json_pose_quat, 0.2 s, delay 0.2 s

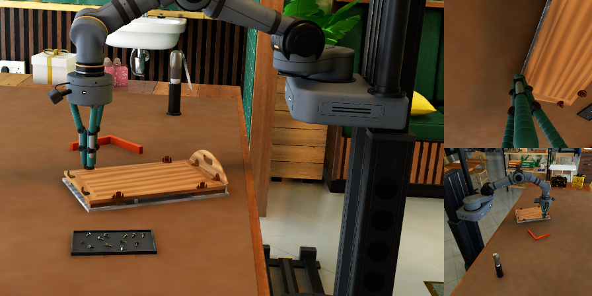R 619 265 40, 0 0 -100, -100 5 0, 5. Base. Camera 328 1785 528, -1 -96 -28, -100 -1 6
{"arm": {"position": [0.619, 0.265, 0.040], "rotation": [0.001, 0.688, -0.726, 0.002], "gripper": 0.005}, "base": [0.000, 0.000, 0.000]}

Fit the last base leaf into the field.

{"arm": {"position": [0.618, 0.268, 0.038], "rotation": [0.001, 0.688, -0.725, 0.003]}}
